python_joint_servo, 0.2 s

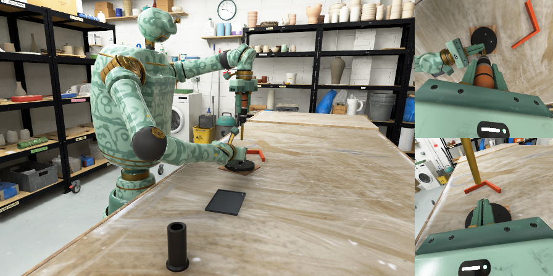R joints 52 43 -77 103 -40 14 -98, 475 -8 79, 29 93 -21, 95 -30 -1, 2. L joints 115 12 -95 90 138 -107 66, 479 2 250, 0 0 -100, 71 71 0, 32. Torso joints 267. Base. Camera 535 -1092 385, -18 96 -23, 98 18 0
right.servo_j([0.915, 0.744, -1.352, 1.790, -0.695, 0.237, -1.712])
right.gripper.move(0.002)
left.servo_j([2.008, 0.206, -1.656, 1.571, 2.411, -1.864, 1.157])
left.gripper.move(0.032)
torso.move(0.267)
base.move(0.000, 0.000, 0.000)

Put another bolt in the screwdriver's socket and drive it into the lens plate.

right.gripper.move(0.000)
left.servo_j([1.996, 0.206, -1.659, 1.575, 2.396, -1.855, 1.157])
left.gripper.move(0.022)
